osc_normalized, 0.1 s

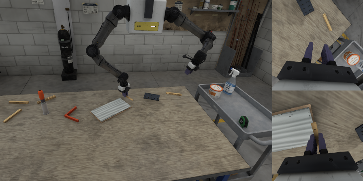R 296 -195 86, 0 12 -99, -53 84 10, 10. L 385 311 340, -32 -19 -93, -51 86 0, 28. Base. Camera 1577 -407 969, -82 20 -54, 19 98 6

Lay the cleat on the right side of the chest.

[-0.009, -0.021, -0.072, -0.036, -0.002, -0.001, 1.00, -0.007, 0.087, -0.005, 0.046, -0.135, -0.131, 0.40, 0.000, 0.000, 0.000]
